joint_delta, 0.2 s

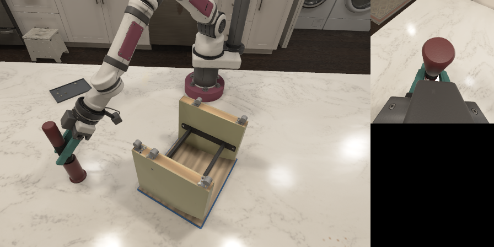R joints 35 47 88 -75 22 83, 449 -409 117, 31 -59 -75, -89 -46 0, 29. Camera 796 -96 610, -69 2 -72, -1 100 4

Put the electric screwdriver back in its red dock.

R501503500496496506527
